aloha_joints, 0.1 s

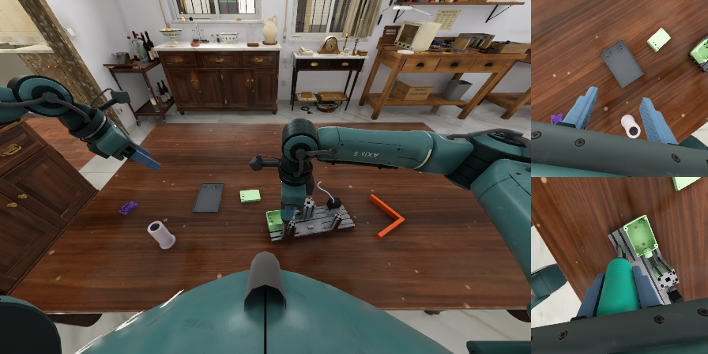R joints 84 28 -87 113 -95 92 0, 378 -60 177, 0 0 -100, 100 -9 0, 36. L joints 138 66 -142 106 -67 55 -18, 480 313 259, 30 -30 -90, -71 -71 0, 60. Torso joints 391. Base. Head 0 45. Camera 110 0 562, 71 0 -71, 0 -100 0
[2.406, 1.160, -2.470, 1.854, -1.178, 0.965, -0.307, 0.55, 1.457, 0.491, -1.521, 1.974, -1.662, 1.602, -0.002, 0.33, 0.391, 0.000, 0.000, 0.000, -0.001, 0.787]

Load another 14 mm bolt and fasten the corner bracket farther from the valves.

[2.404, 1.159, -2.469, 1.852, -1.177, 0.965, -0.308, 0.55, 1.448, 0.491, -1.530, 1.973, -1.676, 1.592, -0.003, 0.00, 0.391, 0.000, 0.000, 0.000, 0.000, 0.787]
